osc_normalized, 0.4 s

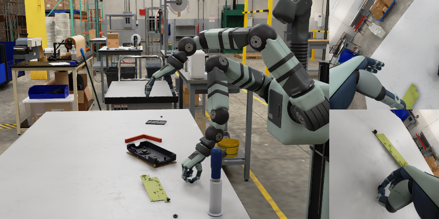R 454 53 1, 0 0 -100, 97 25 0, 0, tips 15 32 90, 16 47 91, 5 37 59, -9 34 52. L 562 -19 327, 0 0 -100, -100 0 0, 81, tips 13 10 103, 18 -89 104, 3 -89 105, -11 -90 102. Base. Camera 638 1429 589, -6 -97 -22, -100 6 -1

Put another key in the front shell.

[0.006, 0.004, 0.052, 0.000, 0.000, 0.000, 1.00, 0.000, 0.000, 0.000, 0.000, 0.000, 0.000, 0.000, 0.001, -0.017, 0.000, 0.000, -0.018, 0.000, 0.000, 0.000, 0.000, 0.000, 0.000, -1.00, 0.000, 0.000, 0.000, 0.000, 0.000, 0.000, 0.000, 0.000, 0.000, 0.000, 0.000, 0.000, 0.000, 0.000, 0.000]
